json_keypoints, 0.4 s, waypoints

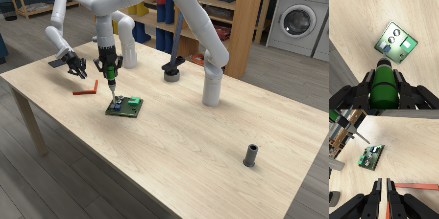R 452 -284 117, 6 84 -54, 67 -43 -61, 10. L 472 10 242, 0 -1 -100, -92 40 -1, 39. Camera 1102 898 831, -60 -52 -61, -66 75 0
{"right": {"points": [444.7, -385.2, 181.2, 441.8, -277.5, 126.1, 461.7, -290.5, 107.9]}, "left": {"points": [472.0, 10.8, 361.8, 444.9, 21.3, 241.7, 499.5, -2.3, 242.0]}}

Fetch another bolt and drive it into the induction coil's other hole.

{"right": {"points": [443.6, -432.2, 192.9, 447.4, -333.2, 123.6, 455.0, -352.9, 102.3]}, "left": {"points": [473.0, 18.9, 328.3, 450.5, 28.1, 208.2, 496.2, 8.4, 208.4]}}
